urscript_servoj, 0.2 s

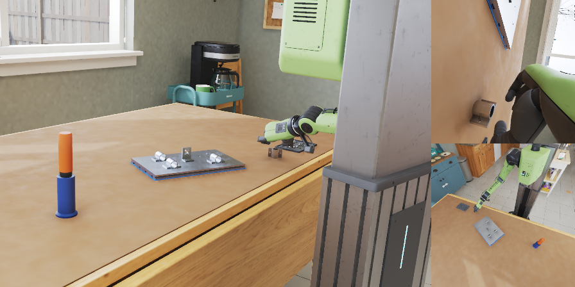R joints -13 31 98 -24 -35, 492 -392 48, 52 -65 -55, 78 63 0, 22, tips 16 22 107, 17 73 108, 6 44 74, -10 40 66. Torso joints 729. Base. Camera -576 882 466, 71 -66 -25, -67 -74 5
servoj([-0.2256, 0.5405, 1.7190, -0.4267, -0.6023])
rq_move(198)
set_thumb([0.016, 0.022, 0.107])
set_index([0.017, 0.073, 0.108])
set_middle([0.006, 0.044, 0.074])
set_ring([-0.010, 0.040, 0.066])
set_torso([0.729])
set_base([0.000, 0.000, 0.0000])

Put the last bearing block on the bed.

servoj([-0.2013, 0.5141, 1.6587, -0.3950, -0.6241])
set_thumb([0.017, 0.021, 0.106])
set_index([0.017, 0.072, 0.108])
set_base([0.000, 0.000, 0.0001])
